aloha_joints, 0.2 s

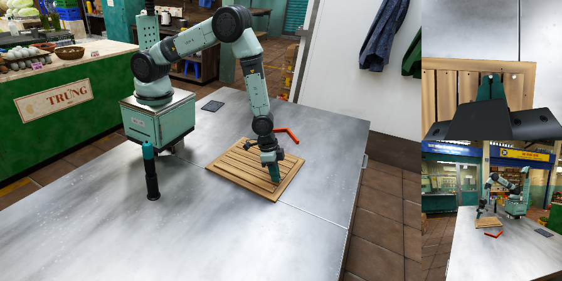R joints -6 57 -1 105 -15 -2 11, 540 15 45, 35 3 -94, 15 -99 3, 6. Camera 711 -725 649, -45 72 -53, 84 54 2
[-0.098, 0.989, -0.018, 1.833, -0.256, -0.043, 0.195, 0.06]

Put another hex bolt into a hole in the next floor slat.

[-0.099, 0.994, -0.019, 1.830, -0.255, -0.045, 0.195, 0.00]
